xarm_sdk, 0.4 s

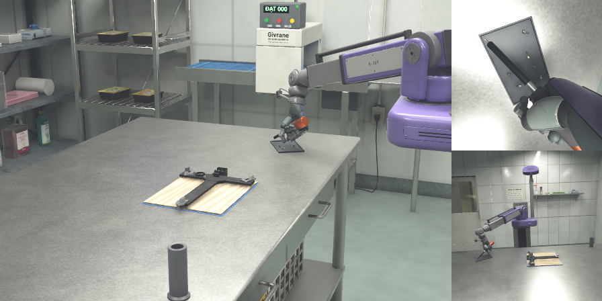R 571 -289 51, 33 77 -55, -46 -37 -80, 0, tips 36 65 102, 19 31 73, 6 29 74, -8 25 71, -20 27 71. Base. Camera -70 1789 652, 37 -89 -28, -92 -38 -1
arm.set_servo_cartesian([571.2, -289.3, 50.8, -124.2, 13.6, -32.1])
arm.set_gripper_position(0)
arm.move_thumb(35.6, 65.3, 101.8)
arm.move_index(19.1, 31.5, 73.5)
arm.move_middle(5.8, 28.8, 74.0)
arm.move_ring(-8.3, 25.2, 70.8)
arm.move_little(-19.9, 27.3, 71.3)
base.move(0.0, 0.0, 0.0)

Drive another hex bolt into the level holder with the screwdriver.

arm.set_servo_cartesian([571.4, -289.4, 63.7, -108.9, 10.5, -33.9])
arm.move_thumb(33.7, 68.6, 100.1)
arm.move_index(19.3, 29.5, 66.4)
arm.move_middle(5.9, 28.8, 72.0)
arm.move_ring(-9.2, 27.3, 52.8)
arm.move_little(-17.8, 26.3, 47.3)
